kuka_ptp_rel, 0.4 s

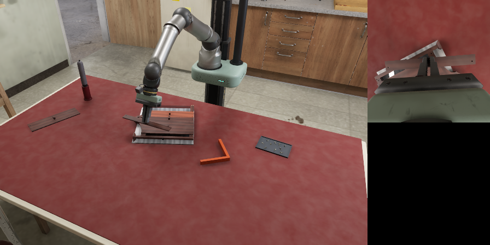R joints 11 51 12 71 -13 35 4, 775 -51 861, 41 -1 -91, -1 -100 0, 7. Torso joints 455. Base. Camera 1683 549 1616, -74 -33 -58, -41 91 0

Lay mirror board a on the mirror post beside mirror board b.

PTP_REL {A1 -0.55, A2 1.62, A3 6.77, A4 0.30, A5 -1.03, A6 -0.03, A7 -11.13}
GRIP(0.0)
